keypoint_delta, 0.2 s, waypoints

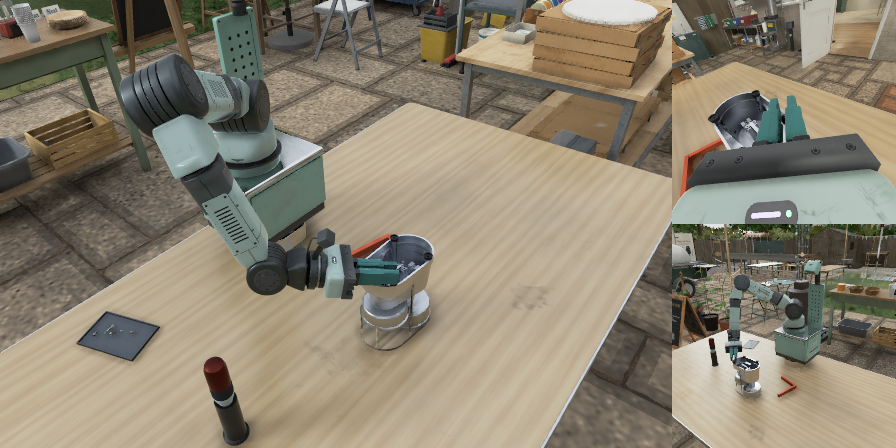R 66 639 662, 98 19 9, 9 -2 -100, 11. Camera 848, -3 62 79, 100 5 0

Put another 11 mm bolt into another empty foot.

R491483497496505525500510475
